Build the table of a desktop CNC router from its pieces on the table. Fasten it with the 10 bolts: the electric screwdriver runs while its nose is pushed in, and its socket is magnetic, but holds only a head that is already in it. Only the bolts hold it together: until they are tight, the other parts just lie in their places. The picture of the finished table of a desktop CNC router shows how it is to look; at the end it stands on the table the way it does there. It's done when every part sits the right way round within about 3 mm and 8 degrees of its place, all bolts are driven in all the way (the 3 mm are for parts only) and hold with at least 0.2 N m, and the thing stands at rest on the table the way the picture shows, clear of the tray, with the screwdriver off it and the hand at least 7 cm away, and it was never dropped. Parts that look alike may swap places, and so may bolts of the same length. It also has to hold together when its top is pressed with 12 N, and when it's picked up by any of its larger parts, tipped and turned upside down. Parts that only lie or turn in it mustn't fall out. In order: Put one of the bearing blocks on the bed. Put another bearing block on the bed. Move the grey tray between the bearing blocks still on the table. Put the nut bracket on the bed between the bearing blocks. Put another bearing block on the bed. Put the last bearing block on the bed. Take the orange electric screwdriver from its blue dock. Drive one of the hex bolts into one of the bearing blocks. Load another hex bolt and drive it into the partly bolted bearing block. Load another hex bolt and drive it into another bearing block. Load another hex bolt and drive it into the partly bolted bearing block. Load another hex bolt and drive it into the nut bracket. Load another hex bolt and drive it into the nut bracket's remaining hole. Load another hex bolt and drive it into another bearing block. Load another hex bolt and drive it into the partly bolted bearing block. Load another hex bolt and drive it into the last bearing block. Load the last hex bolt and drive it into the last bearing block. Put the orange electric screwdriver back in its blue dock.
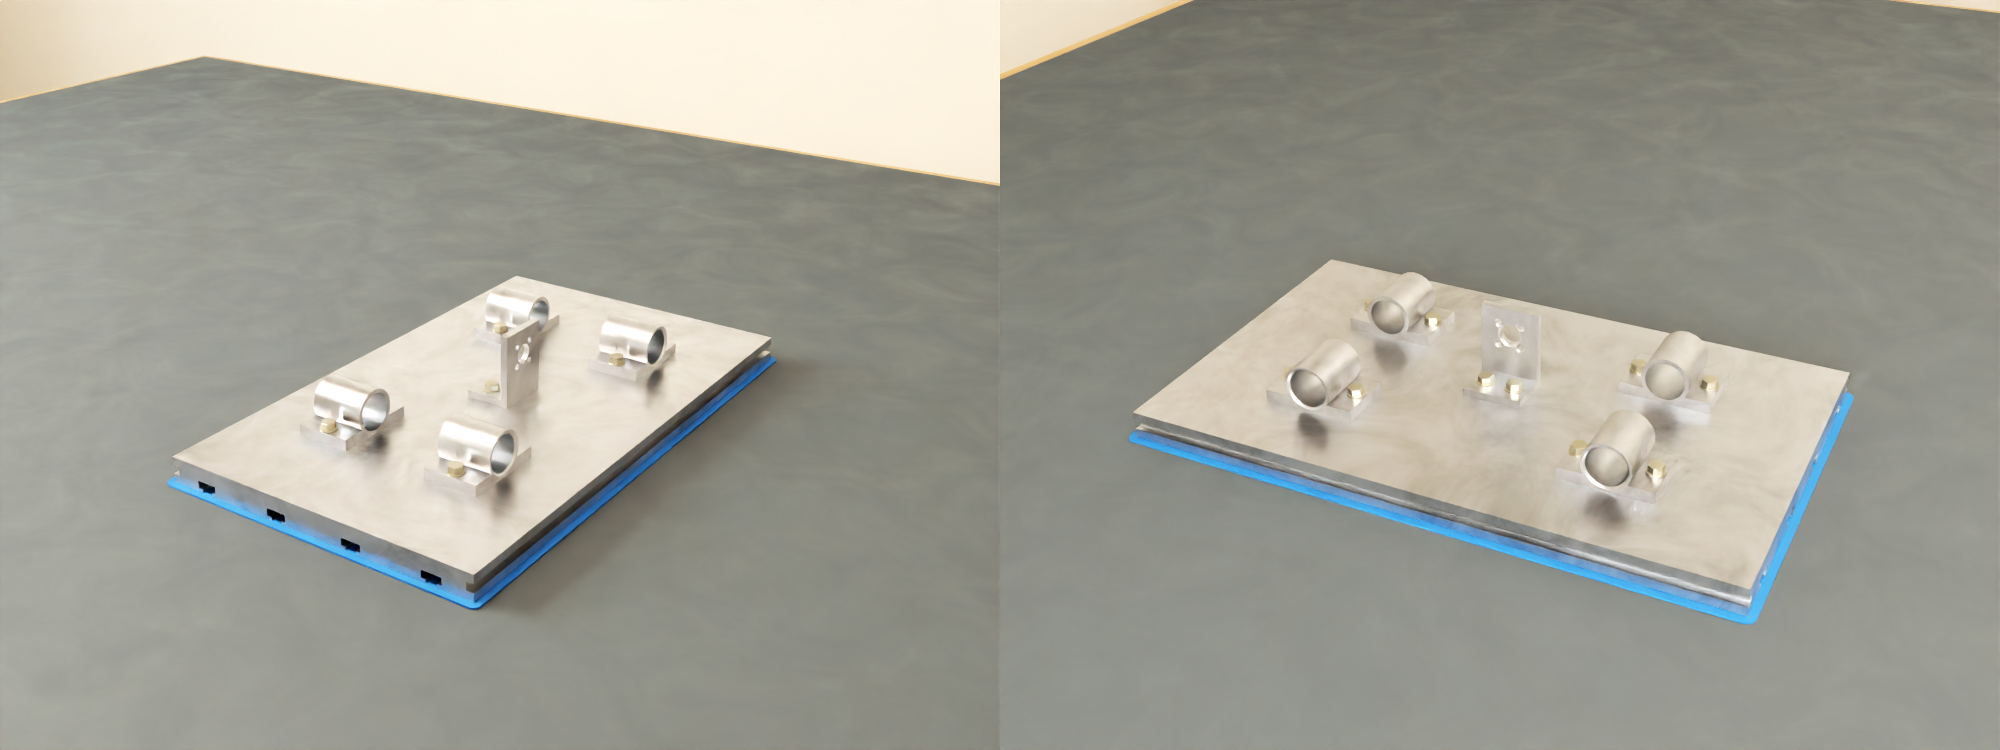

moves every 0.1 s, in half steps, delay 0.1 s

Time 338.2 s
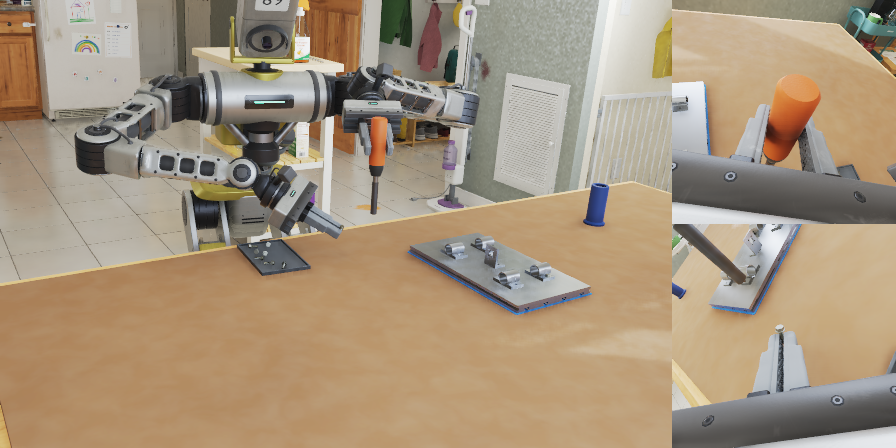C519 R508618571589543485468534412003e388585586 L521575565511540409401500488030e574570656

R532486498454484478500 L484498502
R530486499458488480500
R527486496468492485500
R525488496478494489500
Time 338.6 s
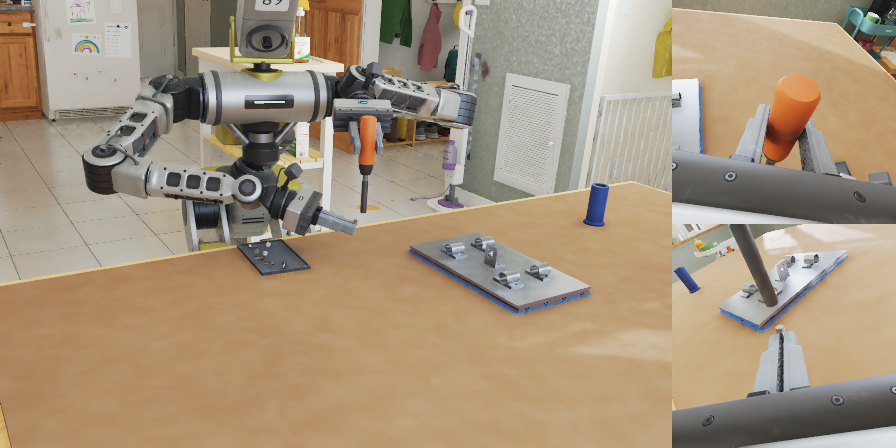C519 R515615571596523484482507402003e390595588 L518574565511541409401500488030e571569653

R517492496489498493500e514522504
R510496497496500498500 Le501492502
R503496498e504508502
hold
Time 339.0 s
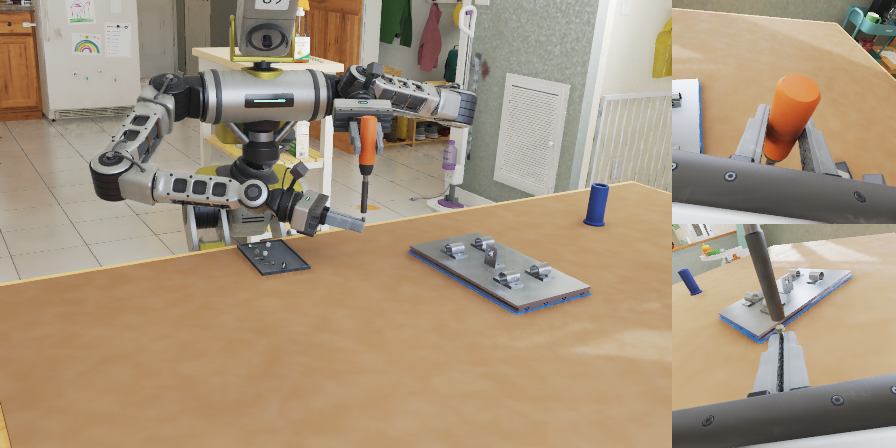C519 R519613570597518484484500401003e394599589 L518574565511540409401500488030e572569653

hold
hold
hold
hold
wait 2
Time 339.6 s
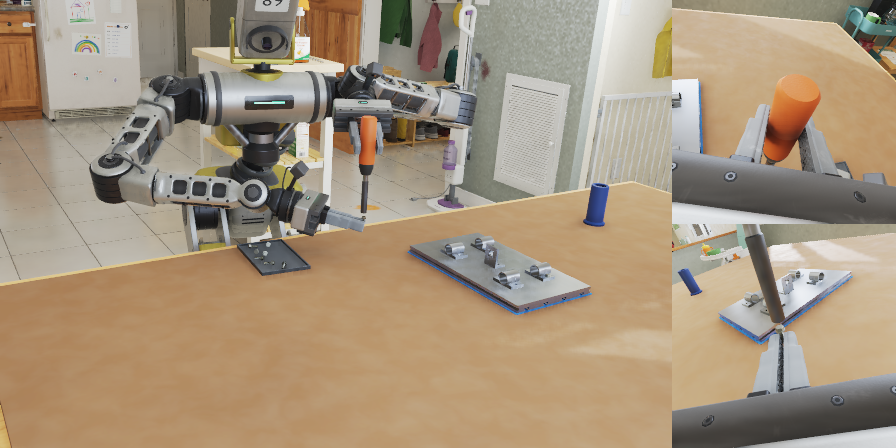C519 R519613570597518484484500401003e394600589 L518574565511541409401500488030e572569653

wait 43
R501496502500504500500
R502490499500512500500
R499488498500514500500
R498490497
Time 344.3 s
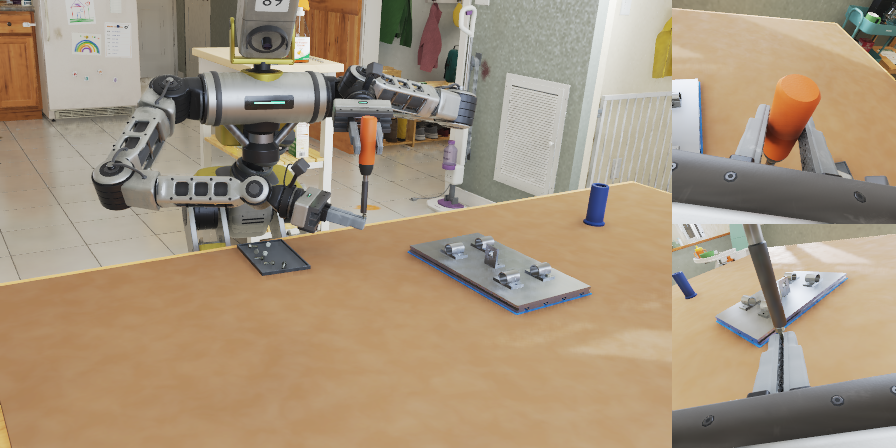C519 R519611570596518479478500402003e394604591 L518574565511541409401500488030e572569653

R500492500499498498500
R501492502500492500500
R501494502500488500500
R500494500499486498500
